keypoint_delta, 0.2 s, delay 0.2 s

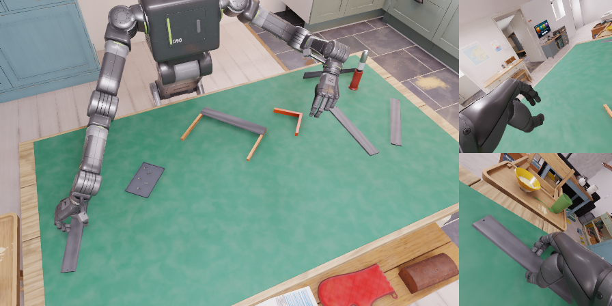R -521 1044 556, 4 100 1, -97 4 -23, 42, tips 15 18 124, 24 76 125, 7 75 125, -10 40 66, -21 39 59. L 309 821 894, -24 93 -27, 13 31 94, 25, tips 15 -27 124, 24 -67 125, 6 -67 125, -10 -40 66, -21 -39 60. Base. Camera 1826, 0 76 65, 100 -1 0

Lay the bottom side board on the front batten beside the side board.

R499505501498500500506500502t500500500i500500500m500499500r500500500l500501500 L500500500501501505500499496t500500500i500499500r500500500l500500500
